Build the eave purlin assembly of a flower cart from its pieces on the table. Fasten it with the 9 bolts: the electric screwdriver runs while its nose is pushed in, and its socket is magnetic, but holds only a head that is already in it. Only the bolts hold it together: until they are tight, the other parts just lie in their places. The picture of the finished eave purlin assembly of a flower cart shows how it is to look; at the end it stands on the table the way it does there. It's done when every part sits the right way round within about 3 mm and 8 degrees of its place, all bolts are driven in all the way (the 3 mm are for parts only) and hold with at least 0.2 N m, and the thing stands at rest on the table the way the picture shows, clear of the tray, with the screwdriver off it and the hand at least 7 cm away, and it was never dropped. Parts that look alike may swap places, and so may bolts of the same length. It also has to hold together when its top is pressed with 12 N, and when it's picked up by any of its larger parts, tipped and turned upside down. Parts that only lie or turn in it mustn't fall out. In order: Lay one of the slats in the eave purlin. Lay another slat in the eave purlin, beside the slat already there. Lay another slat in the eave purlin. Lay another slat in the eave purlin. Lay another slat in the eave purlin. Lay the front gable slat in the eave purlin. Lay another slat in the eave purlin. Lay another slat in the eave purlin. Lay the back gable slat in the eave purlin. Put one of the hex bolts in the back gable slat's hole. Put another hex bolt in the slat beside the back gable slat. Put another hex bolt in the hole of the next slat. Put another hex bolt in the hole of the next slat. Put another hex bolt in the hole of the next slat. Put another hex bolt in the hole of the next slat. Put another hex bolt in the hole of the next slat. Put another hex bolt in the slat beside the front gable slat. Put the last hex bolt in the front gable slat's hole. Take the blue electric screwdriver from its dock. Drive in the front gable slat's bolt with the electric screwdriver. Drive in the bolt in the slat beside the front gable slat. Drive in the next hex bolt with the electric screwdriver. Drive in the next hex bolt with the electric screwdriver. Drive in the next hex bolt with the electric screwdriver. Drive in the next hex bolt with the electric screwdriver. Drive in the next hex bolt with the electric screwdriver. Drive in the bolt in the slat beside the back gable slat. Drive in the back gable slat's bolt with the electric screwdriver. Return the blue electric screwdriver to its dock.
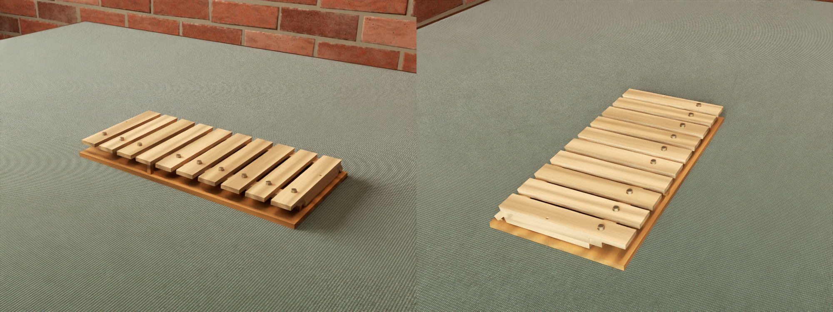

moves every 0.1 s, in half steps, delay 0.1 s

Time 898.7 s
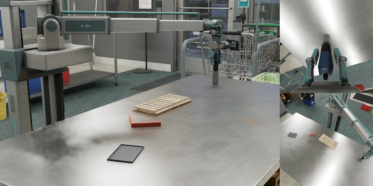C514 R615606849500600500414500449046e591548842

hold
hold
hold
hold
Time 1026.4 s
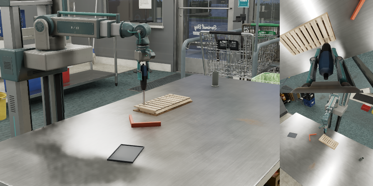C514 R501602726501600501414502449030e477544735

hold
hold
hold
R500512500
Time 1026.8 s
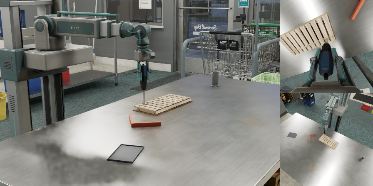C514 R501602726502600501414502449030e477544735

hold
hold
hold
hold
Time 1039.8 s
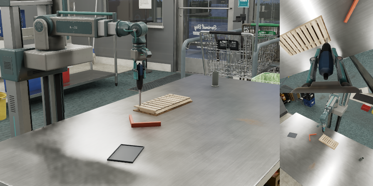C514 R496599720501600501414501449030e473542730

R501514498
R500514500
R502514501
R499512502
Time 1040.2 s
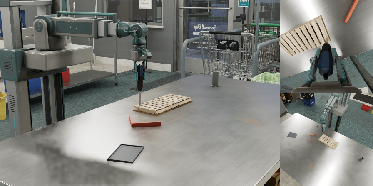C514 R496601720501600501414501449030e474543730

hold
R500508500
hold
hold
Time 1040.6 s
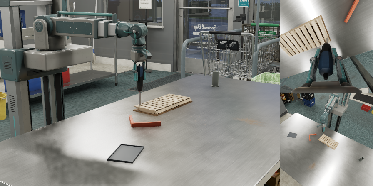C514 R496601720501600501414501449030e473543730

R502508501
hold
R501508498
R501508498
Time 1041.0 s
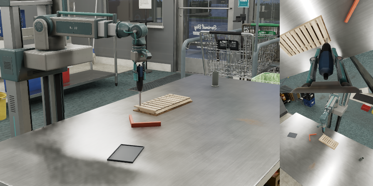C514 R496601720501600501414501449030e474543730

hold
hold
R502510501
hold
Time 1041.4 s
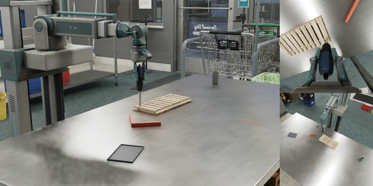C514 R496601720501600501414501449030e474544730

hold
hold
R500510500
hold
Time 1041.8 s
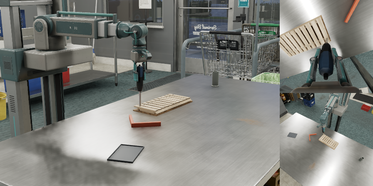C514 R496602720501600501414501449030e474544730

hold
hold
hold
R501510498
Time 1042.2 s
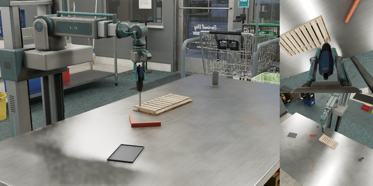C514 R496602720501600501414501449030e474544730

hold
hold
R500510500
hold
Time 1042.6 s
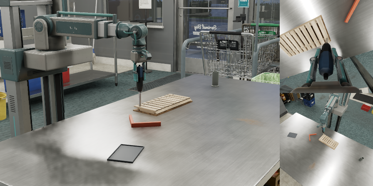C514 R496602720501600501414501449030e474544730

hold
hold
hold
R500510500
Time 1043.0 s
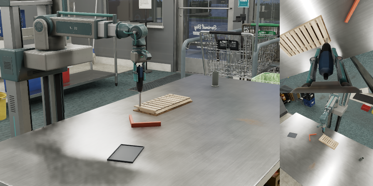C514 R496602720501600501414501449030e473544730

hold
hold
hold
hold
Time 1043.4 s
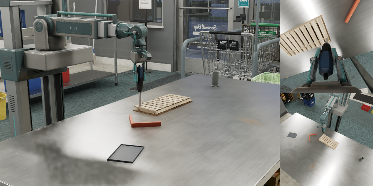C514 R496602720501600501414501449030e473544730

hold
hold
hold
hold
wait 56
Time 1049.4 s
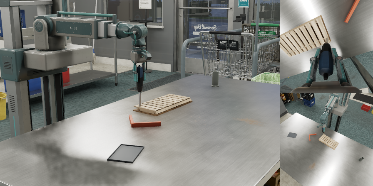C514 R496602720501600501414501449030e473544730

hold
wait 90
R502504501497500501500
R505496504496500503500
R512494512488500510500
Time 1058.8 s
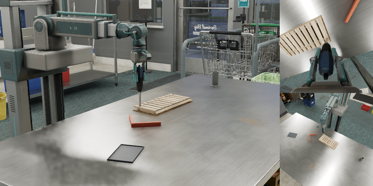C514 R496602720501600501414501449030e473544730

R523496522481500517500
R531506533473500524500
R537510538468500529500
R538514541465500530500
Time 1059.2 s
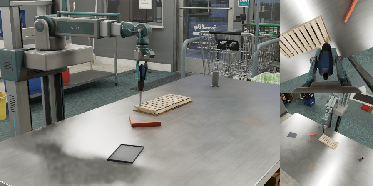C514 R499601723493599492414490449030e480544736

R536516540466502528500
R531514533473502524500
R523514522481500517500
R513506511488500510500
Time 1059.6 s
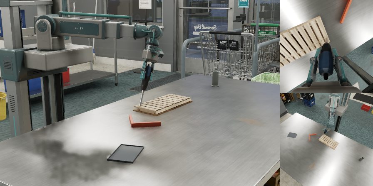C514 R505603730477594475418467454030e494548749

R505498504
R504482506
R509464513501500498500
R530450535502500496500
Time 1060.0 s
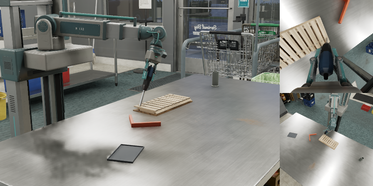C514 R507603731473592471419462455030e498549753

R554448562504500495500
R578454582507500495500
R591464596507500495500
R593470601508500493500
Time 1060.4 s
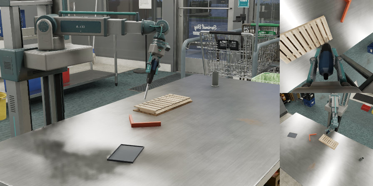C514 R514596739475593472418464455030e503542758

R590474604508500493500
R590476604508500493500
R592478603508500493500
R597480603508500493500
